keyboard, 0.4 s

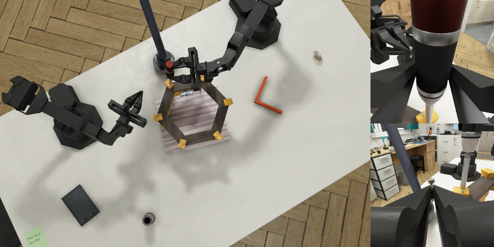R -158 1148 327, 50 15 86, 87 -2 -50, 2. L -50 1095 387, -95 29 -8, -8 0 100, 30. Camera 1414, 0 98 19, 100 0 0

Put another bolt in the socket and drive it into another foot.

R> x2 L> a3 r1 s1 q1 l1 x4
